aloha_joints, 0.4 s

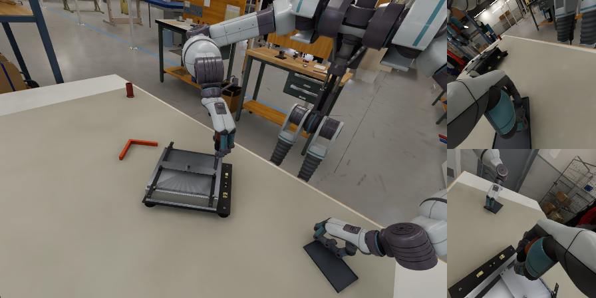R joints 56 54 -62 111 75 -57 -11, 588 -148 215, -2 0 -100, 50 87 -1, 22, tips 21 35 153, 33 77 154, 9 79 154. L joints 46 58 -70 90 107 -57 -86, 508 293 9, 0 -4 -100, 13 99 -4, 2, tips 24 -42 133, 27 -74 135, 9 -54 93. Torso joints 570. Base. Camera 1074 167 652, -68 -42 -60, -61 78 15
[0.799, 1.017, -1.214, 1.570, 1.875, -0.987, -1.509, 0.01, 0.024, -0.042, 0.133, 0.027, -0.074, 0.135, 0.009, -0.054, 0.093, 0.974, 0.938, -1.079, 1.930, 1.303, -0.990, -0.200, 0.18, 0.021, 0.035, 0.153, 0.033, 0.077, 0.154, 0.009, 0.079, 0.154, 0.570, 0.000, 0.000, 0.000]

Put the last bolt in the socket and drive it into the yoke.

[0.792, 1.011, -1.213, 1.558, 1.876, -0.983, -1.522, 0.02, 0.024, -0.042, 0.133, 0.027, -0.074, 0.135, 0.009, -0.054, 0.093, 0.975, 0.938, -1.079, 1.931, 1.303, -0.991, -0.199, 0.06, 0.023, 0.060, 0.145, 0.031, 0.066, 0.151, 0.009, 0.065, 0.148, 0.571, 0.000, 0.000, 0.000]
